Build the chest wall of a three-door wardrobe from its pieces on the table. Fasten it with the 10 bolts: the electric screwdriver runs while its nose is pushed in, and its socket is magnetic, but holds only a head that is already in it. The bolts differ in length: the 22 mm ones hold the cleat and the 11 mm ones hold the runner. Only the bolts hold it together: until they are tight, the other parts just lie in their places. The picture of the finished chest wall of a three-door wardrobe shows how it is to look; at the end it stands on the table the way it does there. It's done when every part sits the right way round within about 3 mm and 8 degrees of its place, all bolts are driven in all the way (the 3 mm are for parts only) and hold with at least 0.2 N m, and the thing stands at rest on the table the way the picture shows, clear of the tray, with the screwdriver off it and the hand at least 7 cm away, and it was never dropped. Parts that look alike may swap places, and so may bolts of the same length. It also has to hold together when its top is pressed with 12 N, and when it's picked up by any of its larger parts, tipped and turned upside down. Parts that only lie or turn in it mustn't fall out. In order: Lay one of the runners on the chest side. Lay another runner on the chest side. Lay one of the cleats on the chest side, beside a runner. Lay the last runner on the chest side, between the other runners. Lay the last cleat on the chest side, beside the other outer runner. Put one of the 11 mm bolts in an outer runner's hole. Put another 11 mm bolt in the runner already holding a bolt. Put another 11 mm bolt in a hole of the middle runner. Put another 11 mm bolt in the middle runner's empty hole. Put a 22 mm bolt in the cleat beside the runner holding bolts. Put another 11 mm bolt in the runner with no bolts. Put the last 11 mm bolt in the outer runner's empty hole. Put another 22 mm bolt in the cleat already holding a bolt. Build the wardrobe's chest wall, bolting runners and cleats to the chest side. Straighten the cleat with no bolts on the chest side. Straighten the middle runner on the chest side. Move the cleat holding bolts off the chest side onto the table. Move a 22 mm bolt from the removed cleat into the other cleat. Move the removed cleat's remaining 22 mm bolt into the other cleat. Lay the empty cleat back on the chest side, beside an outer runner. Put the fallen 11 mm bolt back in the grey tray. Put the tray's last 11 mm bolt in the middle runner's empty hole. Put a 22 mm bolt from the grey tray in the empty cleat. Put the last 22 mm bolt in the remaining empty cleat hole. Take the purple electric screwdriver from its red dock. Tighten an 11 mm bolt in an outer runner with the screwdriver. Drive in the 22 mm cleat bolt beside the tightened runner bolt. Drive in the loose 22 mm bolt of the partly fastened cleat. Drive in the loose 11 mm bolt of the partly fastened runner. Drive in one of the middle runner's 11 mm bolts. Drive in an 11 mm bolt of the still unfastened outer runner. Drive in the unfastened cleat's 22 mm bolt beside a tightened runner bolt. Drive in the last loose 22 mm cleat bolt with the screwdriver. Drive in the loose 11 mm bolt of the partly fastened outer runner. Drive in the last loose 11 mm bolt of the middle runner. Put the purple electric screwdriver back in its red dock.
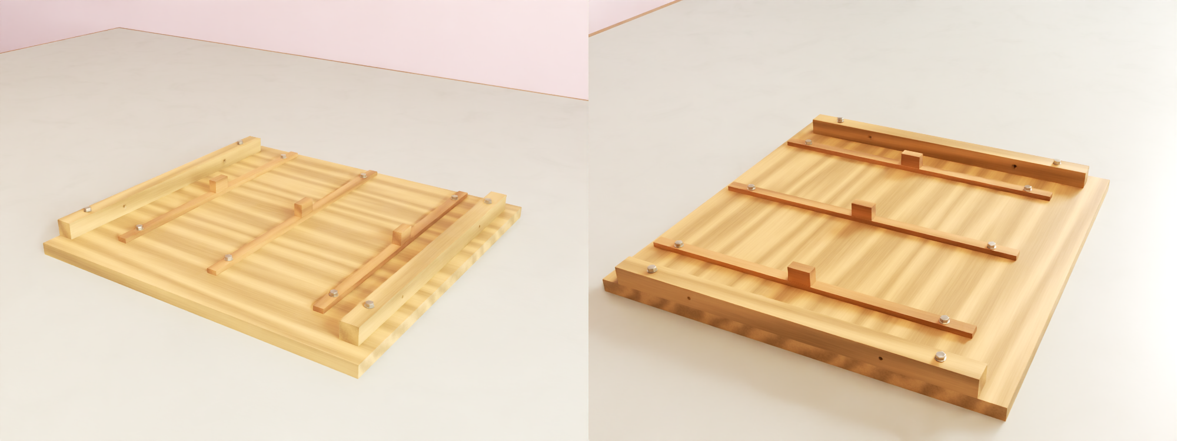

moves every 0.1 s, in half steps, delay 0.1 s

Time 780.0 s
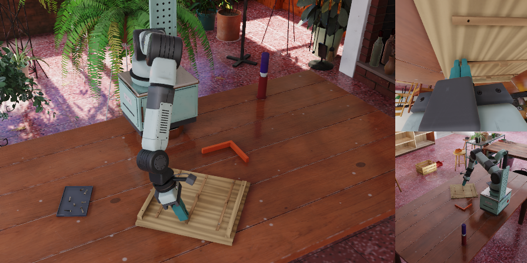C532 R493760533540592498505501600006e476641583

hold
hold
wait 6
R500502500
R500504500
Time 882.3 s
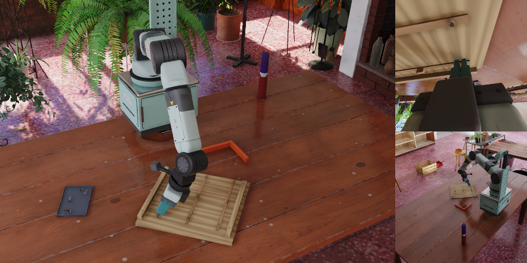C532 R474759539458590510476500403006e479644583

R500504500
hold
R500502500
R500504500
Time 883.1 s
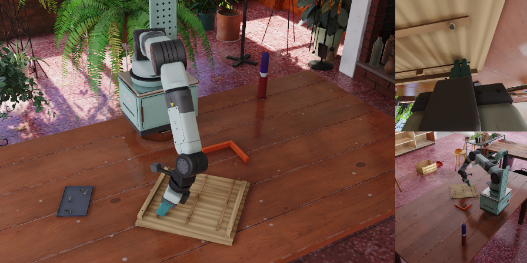C532 R474761539458590510476500403006e479645582

hold
hold
hold
Re514498503
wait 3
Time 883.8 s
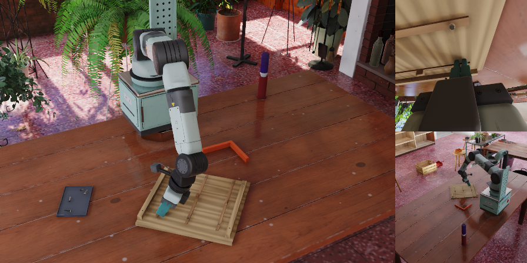C532 R474761539459590510476500403006e481645583

R500502500
hold
R500504500
hold
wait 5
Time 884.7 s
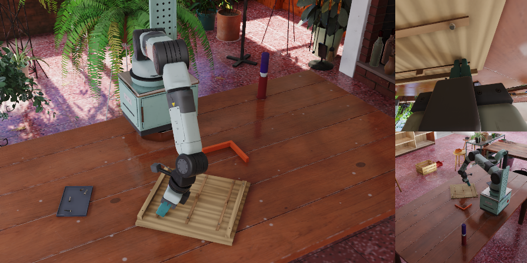C532 R474761539458590510476500403006e481645583

hold
hold
hold
hold
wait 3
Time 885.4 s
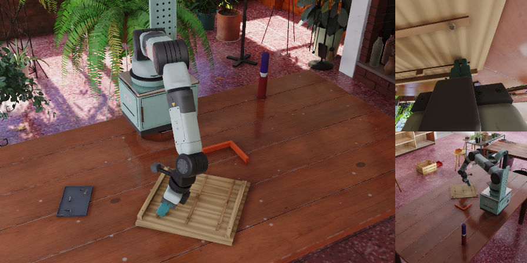C532 R474761539458590510476500403006e481645583

hold
hold
hold
hold
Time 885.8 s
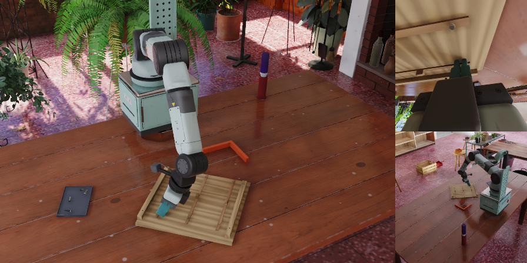C532 R474761539458590510476500403006e481645583

hold
hold
hold
hold
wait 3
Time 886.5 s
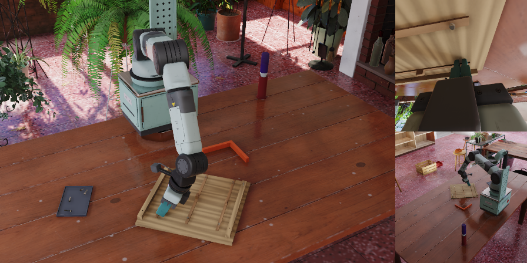C532 R474761539458590510476500403006e481645583

hold
hold
hold
hold
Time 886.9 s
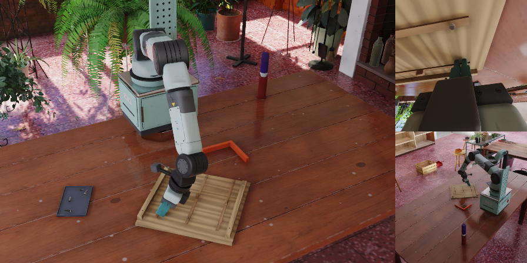C532 R474761539458590510476500403006e481645583

hold
hold
hold
hold
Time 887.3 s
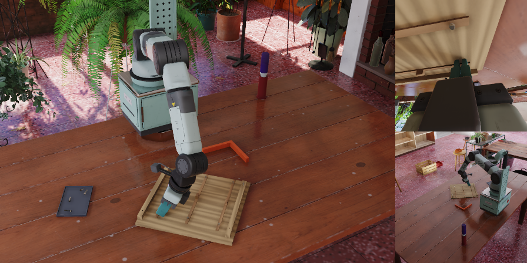C532 R474761539458590510476500403006e481645583

hold
hold
hold
hold
hold
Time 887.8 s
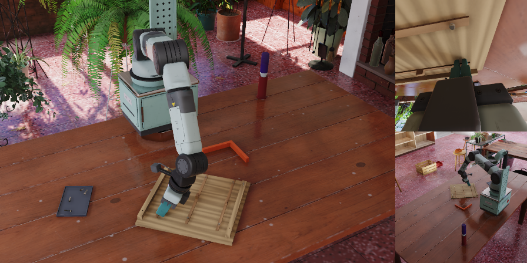C532 R474761539458590510476500403006e481645583

hold
R500502500
R500502500498500500514
R500502500498500500508
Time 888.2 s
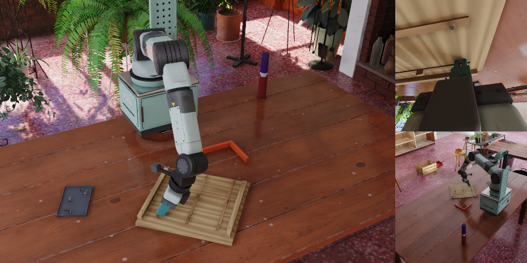C532 R474761539458590510476500403006e481645583

hold
hold
hold
hold
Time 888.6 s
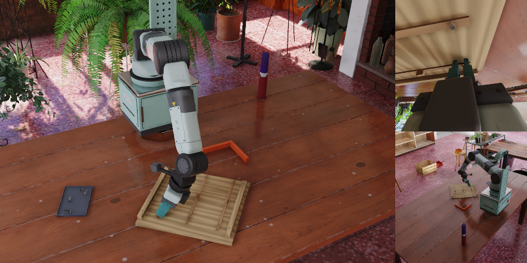C532 R474761539458590509476499403014e481645583

R500498498
R498488498
R494476500500498498500
R480464507500492494500
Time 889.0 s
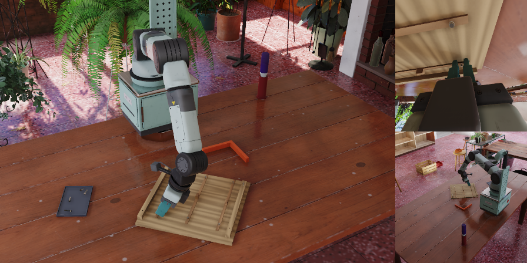C532 R473759539458590509477499403014e481644583

R465458514499484488500
R451462521497476482500
R444472528496472478500
R442480528498472476500
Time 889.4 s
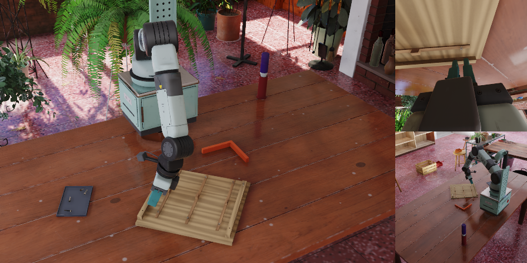C532 R466752543467594503490499401014e473632586

R442486526500472476503
R440488528502472476500
R442488528502470476500
R440494528502472476496
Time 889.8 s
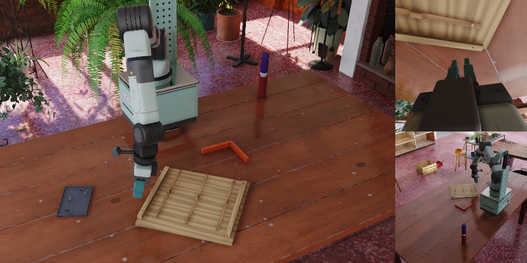C532 R453749549483599498511500401017e455622590

R440500528504472476500
R440502526506472477500
R436502527508470477500
R438504528508470477500
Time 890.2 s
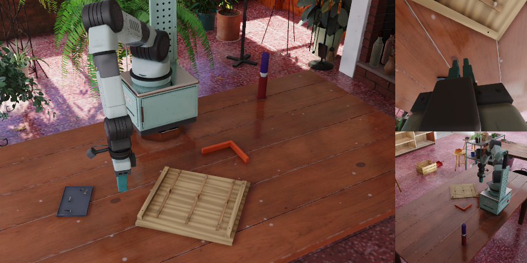C532 R440748554501600500531500405013e430620596

R438506528508472477500
R438508530510472477500
R440510530512470477500
R440512528513470479500
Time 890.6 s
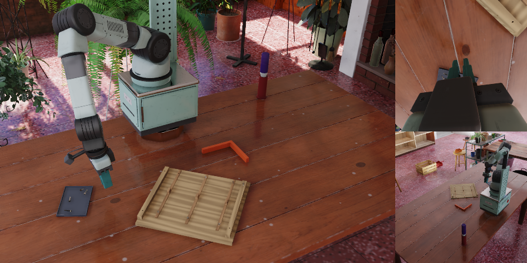C532 R427750561516598509550500413013e406628605

R438512528515470481500
R442512528515472483500
R438512528517472483500
R446510528515474485500
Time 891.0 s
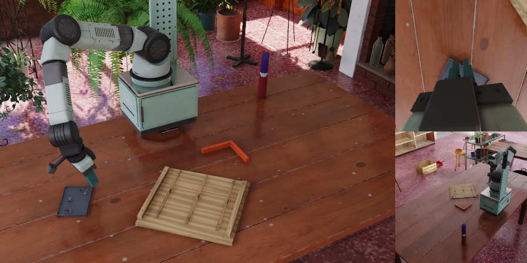C532 R414752567525594523567500426013e393639611

R456508525513478487500
R469508518509484491500
R481506511506490496500
R492502505
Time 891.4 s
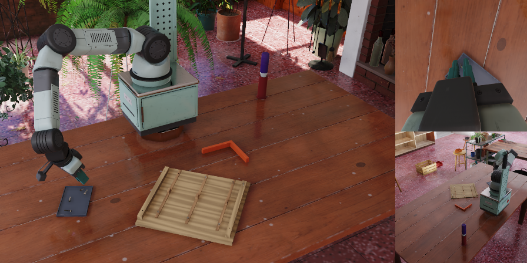C532 R406754571529589535577500436013e388647612

hold
R500500500502500500500
hold
hold
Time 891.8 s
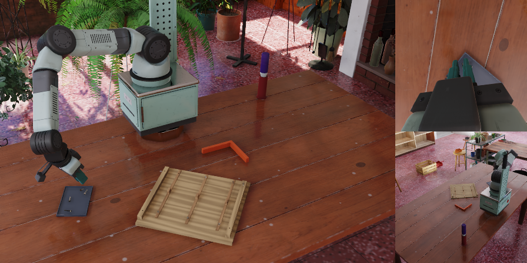C532 R405754572529588537578500437013e388648612

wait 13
R498502500
R498504500504500496500
R498506498509500491500
R500510496517500487500
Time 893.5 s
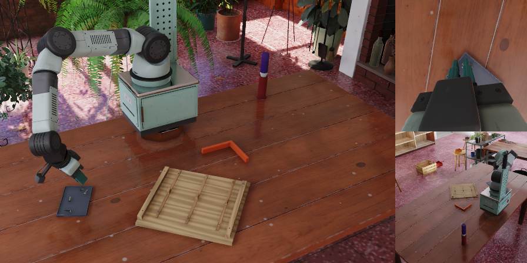C532 R405754572531587538578500437013e388649611

R498512496523500482500
R498514498527500478500
R498516498529500478500
R498520498529498478500
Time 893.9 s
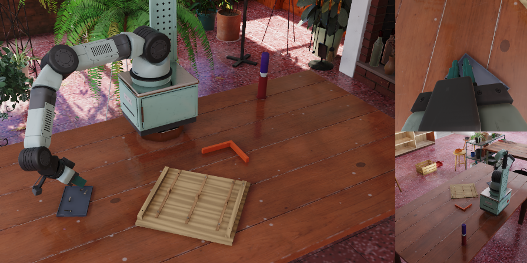C532 R405757571542575552578500437013e390662606

R500518498523498480500
R504516502517500487500
R504512504510500493500
R502512504
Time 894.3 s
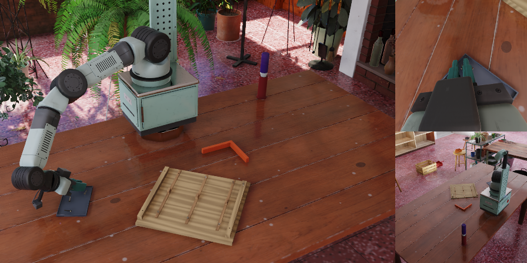C532 R405760571550560562578501437013e396680600

R500510502502500498500
hold
hold
hold
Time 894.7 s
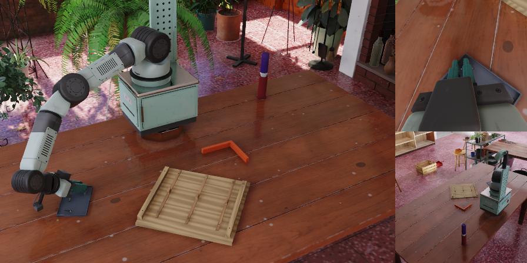C532 R405761571551559563578500437013e398684599

R500504500500500502487
hold
hold
hold
hold
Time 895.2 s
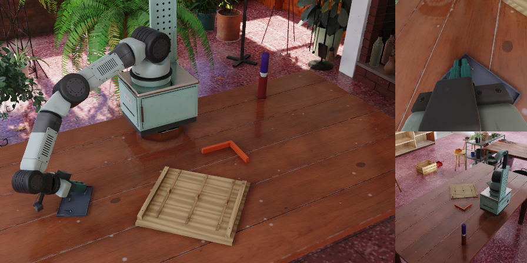C532 R405761571550559563578500437006e398684599

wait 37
R498498502
R498486502
R510472501496504504500
R530462502489510509500
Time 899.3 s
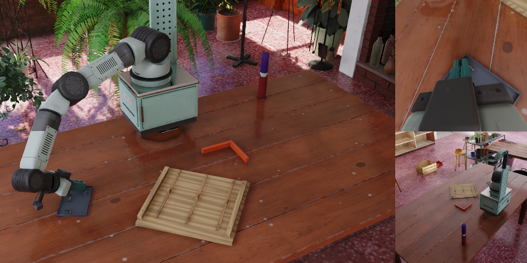C532 R405760571550559563578501437006e397682600

R550462502483518513500
R562468504481524517500
R568476503479526519500
R573484505479526521500e484412535
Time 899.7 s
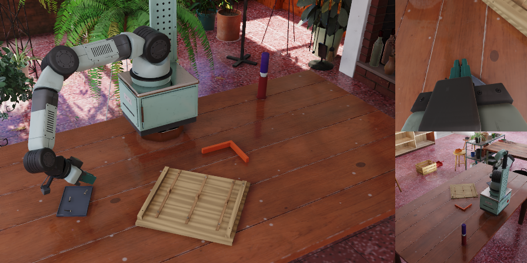C532 R416753572550571549569501428006e390663606

R573490505481526521500
R573490505482526523500
R573490505484526523500
R575490505484526525500
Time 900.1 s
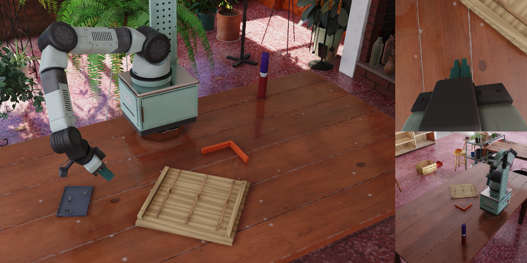C532 R431751573544585529555500416006e390645611

R575492505486526525500
R575494507488526527500
R571498509490524527500
R571498511490524529500
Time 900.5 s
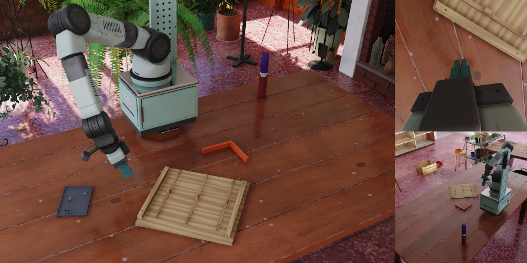C532 R447750574532594513538500407006e402629607

R567498513490526529500
R563498516492526529500
R561500518494526528500
R557502516496524528500
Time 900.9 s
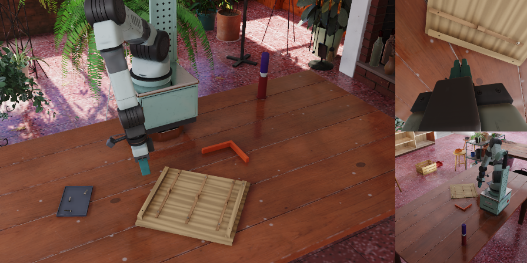C532 R460749577514599503520500402006e432615599

R559504518496524528500
R558504522498524528500
R558506526498524530500
R558508528500524530500
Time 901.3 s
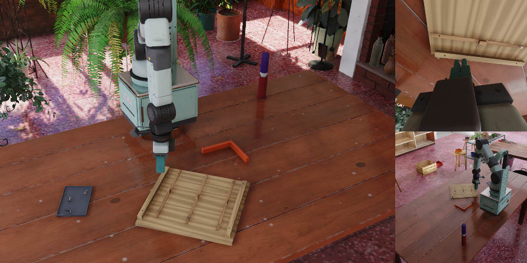C532 R473750581494600500502500400006e469612598

R562510530502524530500
R562514530504524530500
R560516528504524530500e603540537
R550520525504522526500
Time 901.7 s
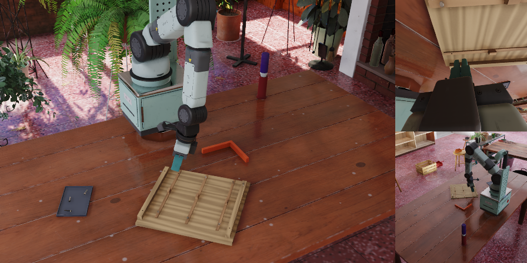C532 R485753587473596504484500401006e499617606

R537522519505516520500
R521524511505510512500
R510520505502506506500
hold
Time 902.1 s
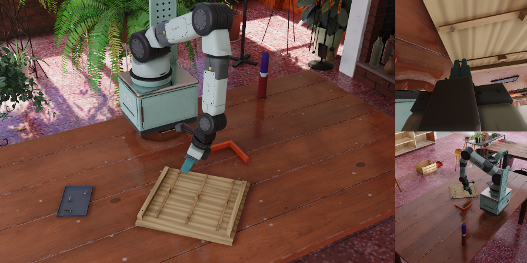C532 R492757590461592510474500403006e512625610

hold
hold
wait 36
R496502500
R486504503
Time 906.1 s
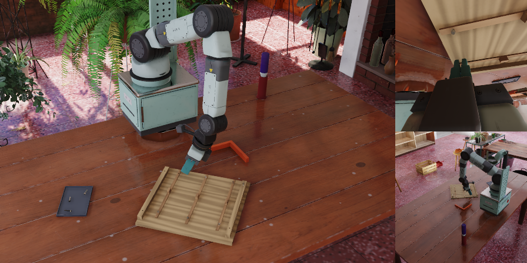C532 R492758591461592510473500404006e513626609

R480506503
R480510503
R486510503
hold
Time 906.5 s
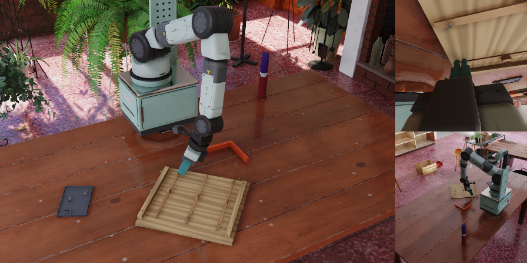C532 R488759591461592511473500404006e512627608

R498500500
hold
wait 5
R500500500500496502500
R502498500500494504500
